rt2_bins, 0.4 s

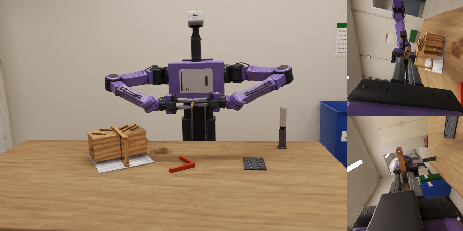R 462 -12 1035, -1 100 0, 0 0 -100, 23. L 425 11 1035, 1 -100 0, 0 0 -100, 11. Base. Camera 2032 111 1324, -97 -13 -21, -12 99 -4

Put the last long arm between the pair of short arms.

0 128 129 128 127 129 128 254 128 128 128 128 128 128 255 128 128 128
